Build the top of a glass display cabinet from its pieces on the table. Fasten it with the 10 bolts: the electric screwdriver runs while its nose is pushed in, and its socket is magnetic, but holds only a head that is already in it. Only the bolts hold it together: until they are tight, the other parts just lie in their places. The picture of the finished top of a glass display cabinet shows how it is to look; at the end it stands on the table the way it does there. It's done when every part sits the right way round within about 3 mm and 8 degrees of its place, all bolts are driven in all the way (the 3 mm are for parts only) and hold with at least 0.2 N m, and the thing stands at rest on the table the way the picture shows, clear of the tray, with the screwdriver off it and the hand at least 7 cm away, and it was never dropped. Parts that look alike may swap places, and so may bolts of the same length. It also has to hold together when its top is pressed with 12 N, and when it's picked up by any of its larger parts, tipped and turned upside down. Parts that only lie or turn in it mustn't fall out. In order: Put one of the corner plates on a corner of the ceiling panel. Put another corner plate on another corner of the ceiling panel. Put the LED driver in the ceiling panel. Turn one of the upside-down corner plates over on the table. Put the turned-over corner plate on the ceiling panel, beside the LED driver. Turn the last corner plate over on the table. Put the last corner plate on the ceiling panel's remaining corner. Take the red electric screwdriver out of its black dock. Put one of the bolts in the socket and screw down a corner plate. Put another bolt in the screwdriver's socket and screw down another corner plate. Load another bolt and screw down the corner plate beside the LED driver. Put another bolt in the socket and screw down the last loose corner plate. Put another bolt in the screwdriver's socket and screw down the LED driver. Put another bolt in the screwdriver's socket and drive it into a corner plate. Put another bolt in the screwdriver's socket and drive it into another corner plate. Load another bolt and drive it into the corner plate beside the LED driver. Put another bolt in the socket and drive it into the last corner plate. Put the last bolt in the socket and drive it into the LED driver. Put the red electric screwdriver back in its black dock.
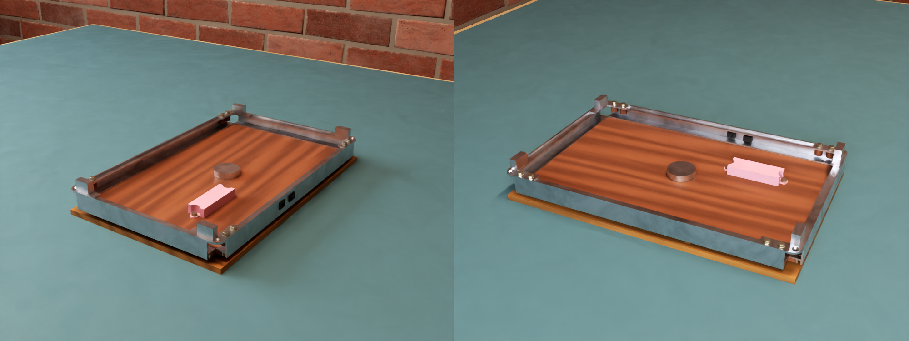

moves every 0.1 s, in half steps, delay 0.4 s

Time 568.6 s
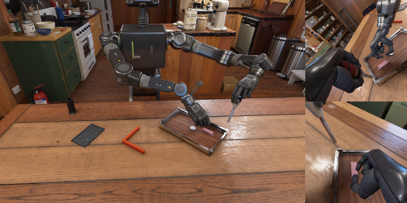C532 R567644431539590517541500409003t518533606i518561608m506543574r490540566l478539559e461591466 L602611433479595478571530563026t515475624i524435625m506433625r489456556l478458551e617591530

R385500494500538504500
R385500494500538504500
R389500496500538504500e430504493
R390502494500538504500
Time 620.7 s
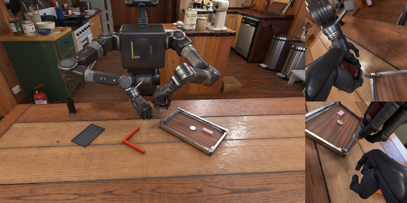C532 R490644441506600506572500431004t517533606i518561607m506543574r490541566l479539560e392585466 L512622437506600500595495468025t514475624i524436625m507433624r489456556l478458551e580599479

L499492502
L499494502
hold
L499506502
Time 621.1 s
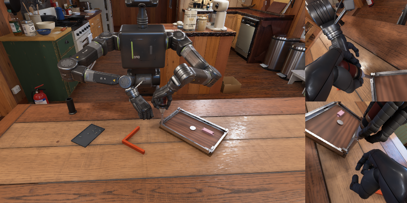C532 R490644441506600506572500431004t517533606i518561607m506543574r490541566l479539560e392585466 L512622437506600500595495468025t515475624i524436625m507433624r489456556l478458551e580599479

L499510502
L499510502
hold
hold
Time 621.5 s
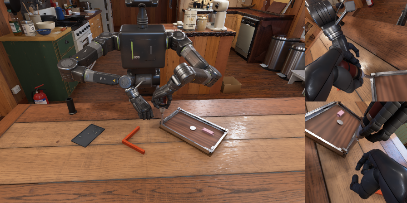C532 R490644441506600506572500431004t517533606i518561607m506543574r490541566l479539560e392585466 L512622437506600500595495468025t514475624i524436625m507433624r489456556l478458551e580599478

L501504503
L500496500
L500492500
hold
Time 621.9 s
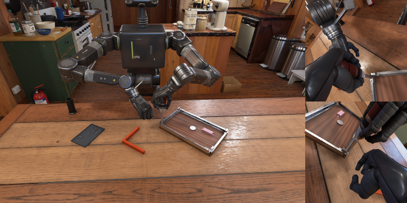C532 R490644441506600506572500431004t517533606i518561607m506543574r490541566l479539560e392585466 L512623437506600500595494469025t515475624i524436625m507433624r490457556l478458551e580599479

hold
L499506502
L499512502
Lt497471490
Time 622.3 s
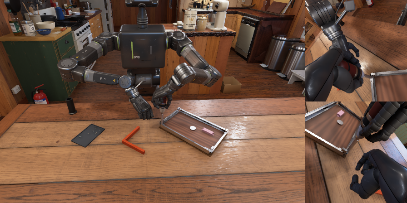C532 R490644441506600506572500431004t517533606i518561607m506543574r490541566l479539560e392585466 L512622437506600500595494468025t514475624i524436625m507433624r489456556l478458551e580599478

hold
hold
hold
hold
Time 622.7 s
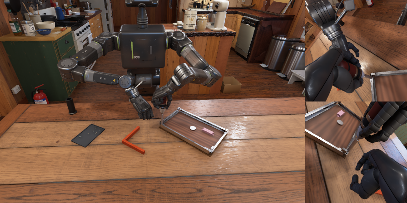C532 R490644441506600506572500431004t517533606i518561607m506543574r490541566l479539560e392585466 L512622437506600500595495468025t515475624i524436625m507433624r489456556l478458551e580599479

hold
hold
hold
hold
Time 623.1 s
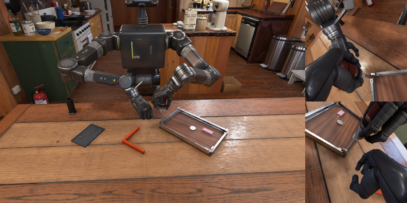C532 R490644441506600506572500431004t517533606i518561607m506543574r490541566l479539560e392585466 L512623437506600500595495468025t515475624i524436625m507433624r489456556l478458551e580599479

L503502499501500503500
L506494496505500504500
L511492492507500508500
L514494489509500513500t498471489
L518498486510500516500
L519498487513500515500
L518498486513500515500
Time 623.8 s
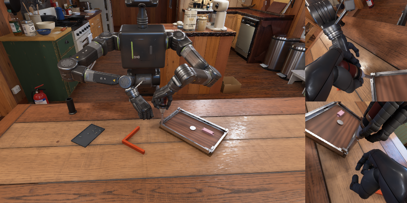C532 R490644441506600506572500431004t517533606i518561607m506543574r490541566l479539560e392585466 L513622436504600502595497468026t515475624i524436625m507433624r489456556l478458551e579599479

L518498486513500515500
L518500486511500514500
L518500486511500514500
L515498487511500514500
